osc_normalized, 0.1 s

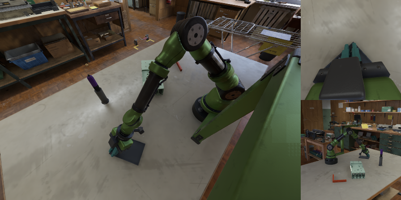R 203 516 23, 6 61 -79, 99 -11 0, 11. Camera 31 449 536, 41 -41 -81, -71 -71 0

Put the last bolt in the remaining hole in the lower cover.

[-0.001, 0.000, -0.005, 0.000, 0.000, 0.000, 0.76]
